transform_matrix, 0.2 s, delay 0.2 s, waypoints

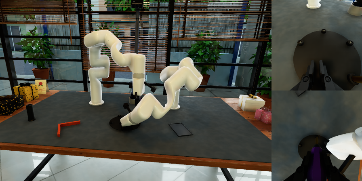R 429 67 176, 0 1 -100, 98 -20 -1, 29. L 468 -9 35, -64 -45 -62, -57 82 0, 12. Camera 1378 136 528, -95 -9 -29, -10 100 2
right matrix: 0.200 0.980 -0.005 0.429 0.980 -0.200 0.006 0.067 0.005 -0.006 -1.000 0.176; gripper: 0.029
left matrix: -0.506 -0.575 -0.643 0.468 -0.351 0.818 -0.455 -0.009 0.788 -0.004 -0.616 0.035; gripper: 0.012

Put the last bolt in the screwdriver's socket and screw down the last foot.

right matrix: 0.201 0.980 -0.003 0.428 0.980 -0.201 0.006 0.066 0.005 -0.004 -1.000 0.169; gripper: 0.000
left matrix: -0.507 -0.576 -0.641 0.468 -0.355 0.818 -0.454 -0.008 0.786 -0.002 -0.619 0.030
